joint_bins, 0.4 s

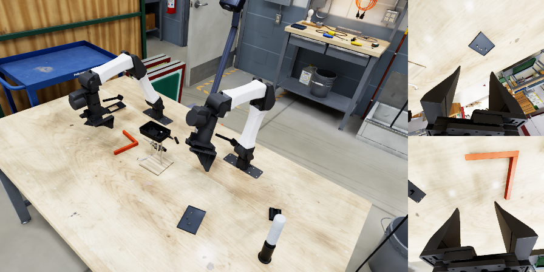R joints 0 27 72 83 89 -1, 398 -296 115, -4 1 -100, -2 100 1, 75. L joints 14 -10 103 61 101 -31, 356 281 185, 47 8 -88, 58 72 37, 63. Camera 1019 725 921, -65 -46 -60, -63 77 9

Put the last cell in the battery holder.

128 128 128 128 128 128 255 187 116 118 129 139 199 216
